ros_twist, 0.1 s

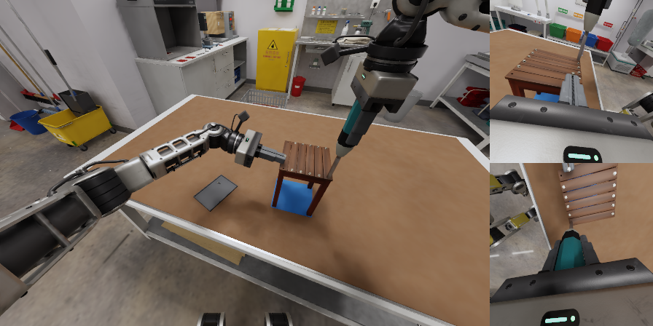R 408 -222 340, -1 -1 -100, 96 -27 0, 34. L 466 -103 217, -29 -94 -17, -96 29 0, 2. Base. Head 0 44. Camera 122 0 531, 72 0 -70, 0 -100 0

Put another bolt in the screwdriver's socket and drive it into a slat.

right_twist: {linear: {x: 0.000, y: 0.000, z: 0.000}, angular: {x: 0.00, y: 0.00, z: 0.00}}
right_gripper: {position: 0.001}
left_twist: {linear: {x: -0.001, y: 0.002, z: -0.019}, angular: {x: 0.00, y: 0.00, z: 0.00}}
left_gripper: {position: 0.000}
cmd_vel: {linear: {x: 0.000, y: 0.000}, angular: {z: 0.00}}
head: {pan: 0.00, tilt: 0.00}
